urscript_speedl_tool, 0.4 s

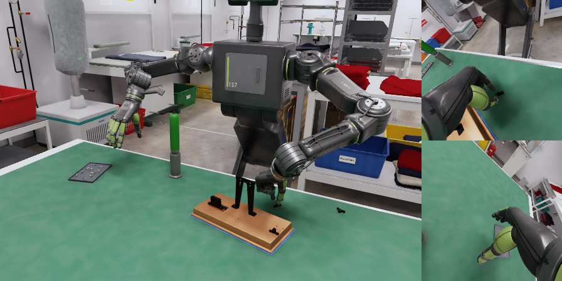R -286 426 1113, 0 100 0, -46 0 -89, 96, tips 15 -12 123, 21 106 124, 4 106 125, -13 107 122, -28 104 102. L 208 533 901, 14 99 7, 41 1 -91, 5, tips 15 -32 124, 16 -61 125, 6 -44 74, -10 -40 66, -21 -39 59. Base. Camera 562, 0 36 93, 100 -1 0

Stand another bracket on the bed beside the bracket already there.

speedl(in_tool([0.000, 0.000, 0.000, 0.00, 0.00, 0.00]), a=5) # right
rq_move(0) # right
set_thumb([0.000, 0.000, 0.000]) # right
set_index([0.000, 0.000, 0.000]) # right
set_middle([0.000, 0.000, 0.000]) # right
set_ring([0.000, 0.000, 0.000]) # right
set_little([0.000, 0.000, 0.000]) # right
speedl(in_tool([0.010, 0.003, 0.022, -0.02, -0.01, 0.00]), a=5) # left
rq_move(240) # left
set_thumb([0.000, 0.000, 0.000]) # left
set_index([0.000, 0.000, 0.000]) # left
set_middle([0.000, 0.000, 0.000]) # left
set_ring([0.000, 0.000, 0.000]) # left
set_little([0.000, 0.000, 0.000]) # left
set_base([0.000, 0.000, 0.000])
